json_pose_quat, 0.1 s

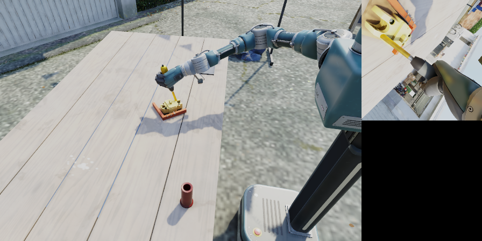R 727 -233 920, 91 -36 -22, 28 90 -33, 0, tips 11 46 121, 17 52 124, 6 39 72, -10 39 71, -24 37 68. Base. Camera 422 677 1538, 15 -71 -69, -98 -20 -1
{"arm": {"position": [0.727, -0.233, 0.920], "rotation": [0.585, 0.012, 0.780, -0.223], "gripper": 0.000, "thumb": [0.011, 0.046, 0.121], "index": [0.017, 0.052, 0.124], "middle": [0.006, 0.039, 0.072], "ring": [-0.010, 0.039, 0.071], "little": [-0.024, 0.037, 0.068]}, "base": [0.000, 0.000, 0.000]}

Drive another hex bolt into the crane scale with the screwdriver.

{"arm": {"position": [0.727, -0.230, 0.905], "rotation": [0.587, 0.007, 0.774, -0.238], "thumb": [0.019, 0.073, 0.107], "index": [0.023, 0.025, 0.108], "middle": [0.007, 0.040, 0.069], "ring": [-0.010, 0.040, 0.067], "little": [-0.021, 0.039, 0.060]}}
